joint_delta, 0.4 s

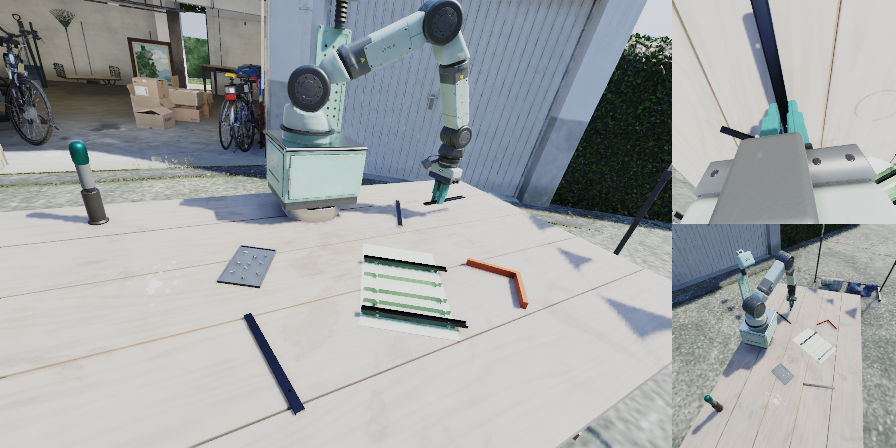R joints -65 53 10 105 -20 23 -7, 146 421 64, 0 1 -100, 99 10 0, 13. Camera 861 -373 451, -77 43 -47, 43 90 11

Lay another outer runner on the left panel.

R609463490574498466463496
